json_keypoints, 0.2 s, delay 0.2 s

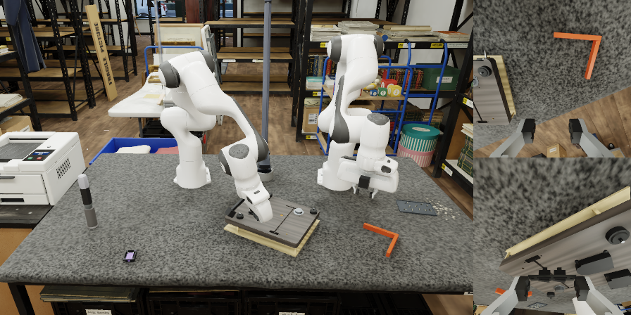R 520 -50 133, -13 23 -96, -88 -48 0, 52. L 499 333 218, 0 0 -100, 50 87 0, 39. Camera 1585 -92 879, -90 -3 -44, -3 100 0
{"right": {"points": [535.1, -77.9, 248.8, 551.5, -33.1, 133.1, 488.5, -67.5, 133.0]}, "left": {"points": [498.6, 333.3, 338.2, 513.8, 358.9, 218.2, 484.4, 307.7, 218.1]}}

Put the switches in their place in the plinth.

{"right": {"points": [555.0, -51.7, 243.5, 548.6, -2.4, 130.0, 505.3, -46.4, 130.1]}, "left": {"points": [498.6, 333.5, 338.1, 513.8, 359.0, 218.2, 484.4, 307.9, 218.1]}}
